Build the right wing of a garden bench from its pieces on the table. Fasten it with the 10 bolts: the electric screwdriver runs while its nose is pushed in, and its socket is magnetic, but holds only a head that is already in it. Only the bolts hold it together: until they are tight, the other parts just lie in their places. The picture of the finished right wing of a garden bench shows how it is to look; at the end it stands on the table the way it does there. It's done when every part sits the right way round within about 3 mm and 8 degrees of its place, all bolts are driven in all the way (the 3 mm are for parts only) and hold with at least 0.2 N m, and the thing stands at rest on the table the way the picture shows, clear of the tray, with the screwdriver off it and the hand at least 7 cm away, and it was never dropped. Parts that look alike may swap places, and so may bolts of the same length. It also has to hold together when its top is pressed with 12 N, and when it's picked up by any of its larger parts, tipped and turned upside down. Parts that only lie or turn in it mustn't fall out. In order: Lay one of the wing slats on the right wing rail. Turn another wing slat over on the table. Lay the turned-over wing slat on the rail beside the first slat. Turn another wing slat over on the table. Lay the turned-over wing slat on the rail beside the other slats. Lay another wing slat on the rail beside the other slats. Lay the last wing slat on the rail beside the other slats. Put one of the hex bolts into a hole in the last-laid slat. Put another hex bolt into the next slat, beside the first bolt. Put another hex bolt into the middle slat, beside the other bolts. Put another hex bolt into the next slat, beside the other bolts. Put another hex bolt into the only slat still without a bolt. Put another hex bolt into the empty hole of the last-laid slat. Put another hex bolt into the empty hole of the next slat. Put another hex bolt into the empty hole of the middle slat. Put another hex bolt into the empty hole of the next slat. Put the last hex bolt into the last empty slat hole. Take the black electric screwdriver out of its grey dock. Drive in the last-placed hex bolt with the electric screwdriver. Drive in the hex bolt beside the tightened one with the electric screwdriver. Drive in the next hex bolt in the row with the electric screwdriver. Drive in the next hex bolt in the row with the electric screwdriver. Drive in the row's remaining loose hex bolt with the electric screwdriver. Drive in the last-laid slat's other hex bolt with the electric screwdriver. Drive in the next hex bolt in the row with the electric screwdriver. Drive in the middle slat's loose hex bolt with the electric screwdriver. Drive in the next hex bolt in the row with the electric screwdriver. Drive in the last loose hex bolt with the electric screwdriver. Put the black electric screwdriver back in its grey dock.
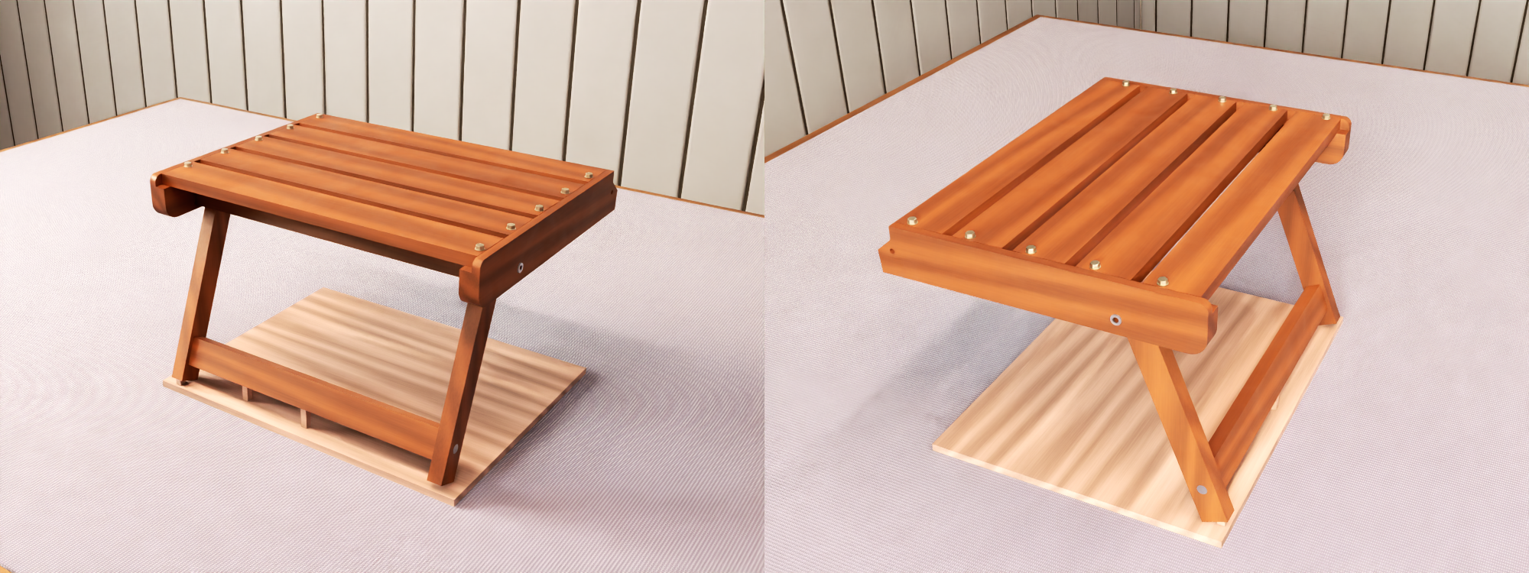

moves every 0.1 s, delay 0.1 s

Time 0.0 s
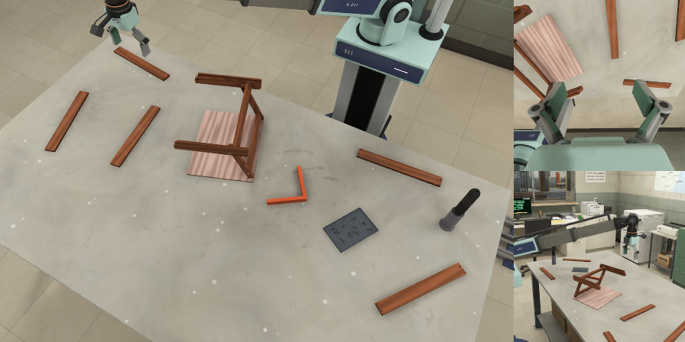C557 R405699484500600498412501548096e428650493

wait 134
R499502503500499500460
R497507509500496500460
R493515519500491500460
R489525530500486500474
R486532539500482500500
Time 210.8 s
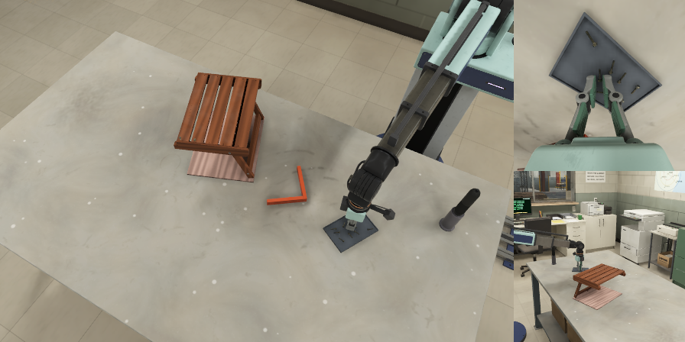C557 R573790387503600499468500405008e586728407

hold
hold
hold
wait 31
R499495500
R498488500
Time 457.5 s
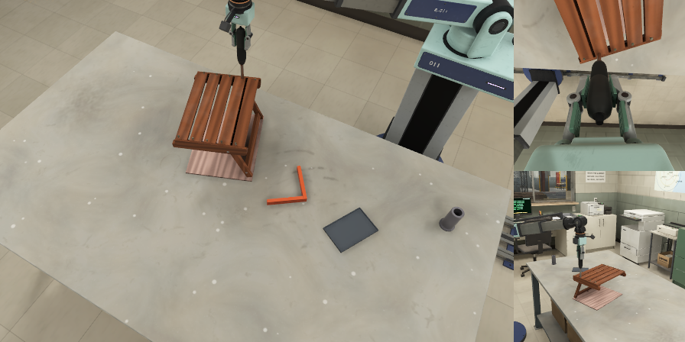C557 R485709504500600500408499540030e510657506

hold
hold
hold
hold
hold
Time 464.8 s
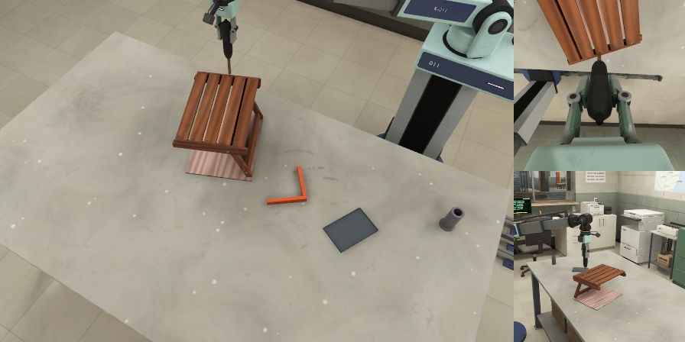C557 R474704505500600500408500540030e499652507

hold
R500502500
R500502500
R501502500
R501502500
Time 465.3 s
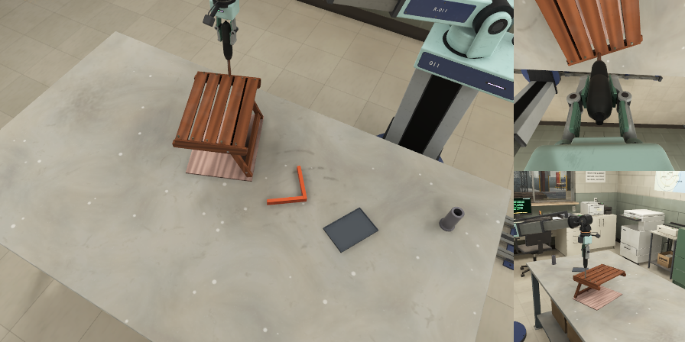C557 R474705505500600500408500540030e499654507

R501502500
R500503500
hold
R500504500
R500504500
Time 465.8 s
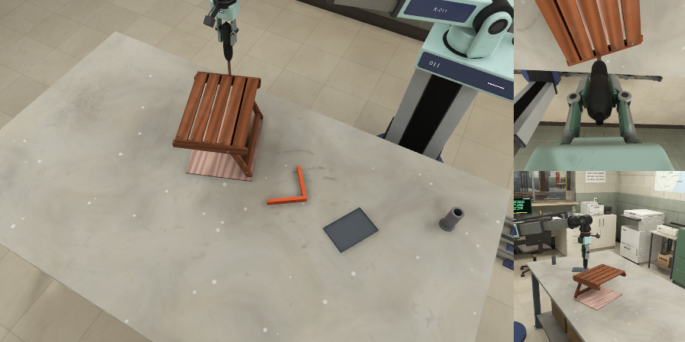C557 R474706505500600500408499540030e499654507

hold
hold
R500502500
hold
hold
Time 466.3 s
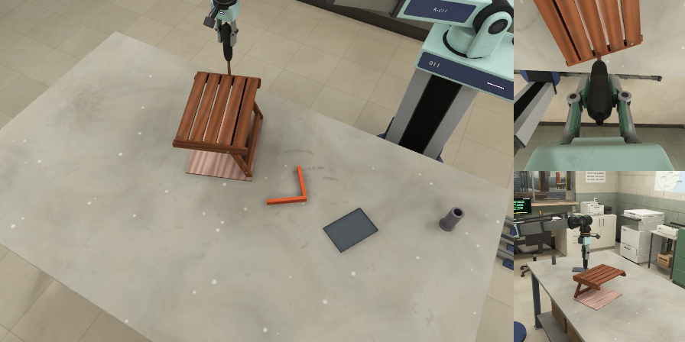C557 R474706505499600501408499540030e499655507

hold
hold
hold
hold
hold
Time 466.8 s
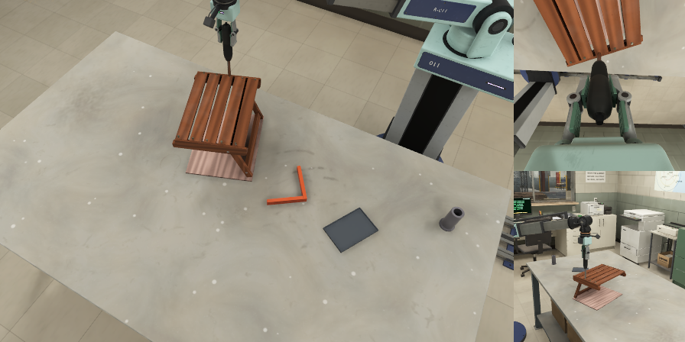C557 R474706505499600501408499540030e499655507

R500503500
R500504500
hold
hold
R500504500
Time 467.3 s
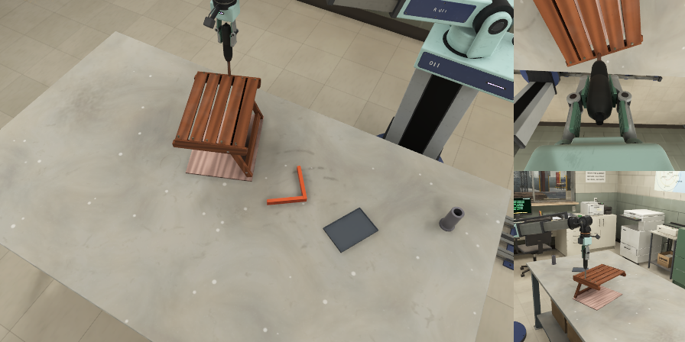C557 R474707505499600501408499540030e499655507

hold
hold
hold
R500504500
hold
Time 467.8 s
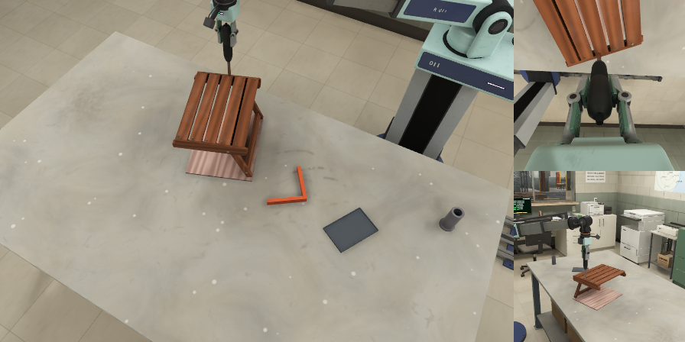C557 R474707505499600500408499540030e499656507

hold
R500504500
hold
hold
R500504500
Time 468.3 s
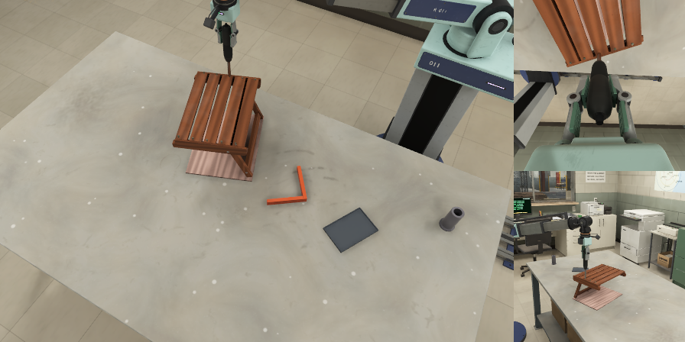C557 R474707505499600500408499540030e499656507

hold
hold
R500504500
hold
R500505500
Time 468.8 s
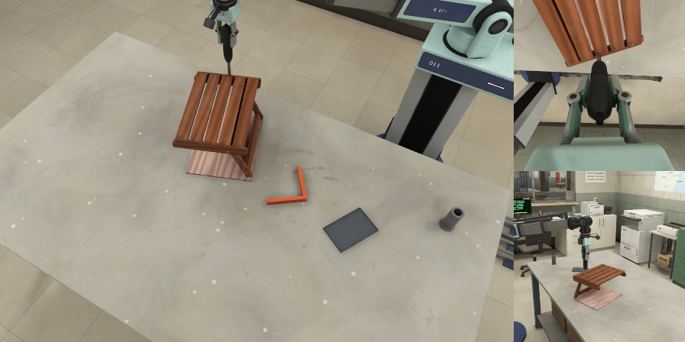C557 R474708505499600500408499540030e499656507

hold
R500504500
hold
hold
R500504500
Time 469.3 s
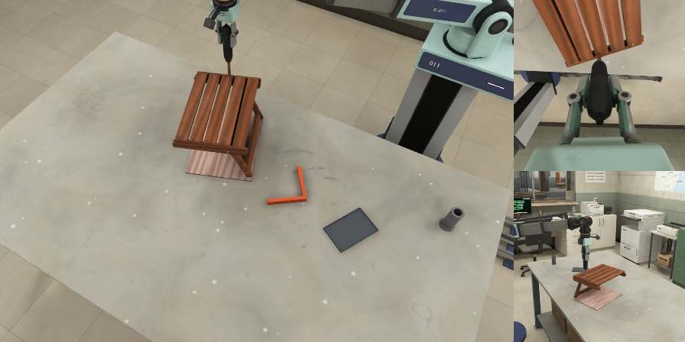C557 R474708505499600500408499540030e499656507

hold
hold
R500504500
hold
R500505500
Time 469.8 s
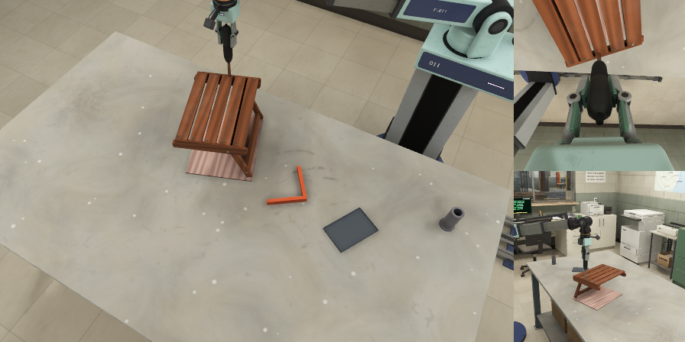C557 R474708505499600500408499540030e499656507

hold
R500504500
hold
R500504500
hold
